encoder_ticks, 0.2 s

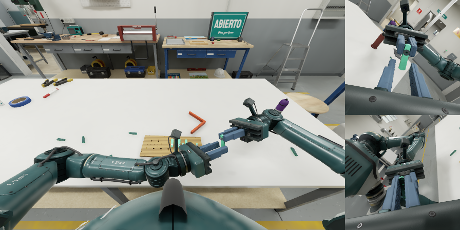R joints 35 59 -45 98 155 -84 119, 352 -168 235, -38 92 0, 80 33 -50, 10. L joints 51 25 -91 123 -30 -29 -70, 330 -152 208, 37 -93 -1, -80 -33 50, 27. Torso joints 369. Base. Head 0 42. Camera 113 0 543, 74 0 -67, 0 -100 0
2449,2719,1537,3163,3810,1097,3399,10,2624,2333,1009,3449,1710,1713,1247,27,369,0,0,2048,2050,2526

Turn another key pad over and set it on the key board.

2449,2719,1537,3162,3810,1097,3399,0,2622,2328,1011,3444,1707,1713,1248,27,369,0,0,2048,2050,2526
